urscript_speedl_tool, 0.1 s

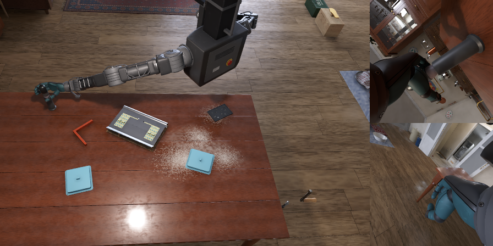R 296 1305 1736, 6 100 -6, 59 -9 -80, 7, tips 18 31 106, 18 63 107, 7 43 74, -10 40 66. L -750 1281 1098, -59 0 -81, 81 0 -59, 75, tips 15 -2 125, 21 -92 126, 4 -92 125, -12 -92 122. Base. Camera 1419, 6 80 59, 100 -8 0

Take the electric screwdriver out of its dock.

speedl(in_tool([0.000, 0.000, 0.000, 0.00, 0.00, 0.00]), a=5) # right
rq_move(235) # right
set_thumb([0.000, 0.000, 0.000]) # right
set_index([0.000, 0.000, 0.000]) # right
set_middle([0.000, 0.000, 0.000]) # right
set_ring([0.000, 0.000, 0.000]) # right
speedl(in_tool([-0.005, 0.001, 0.056, 0.00, 0.00, 0.00]), a=5) # left
rq_move(56) # left
set_thumb([0.000, 0.000, 0.000]) # left
set_index([0.000, 0.000, 0.000]) # left
set_middle([0.000, 0.000, 0.000]) # left
set_ring([0.000, 0.000, 0.000]) # left
set_base([0.000, 0.000, 0.00])
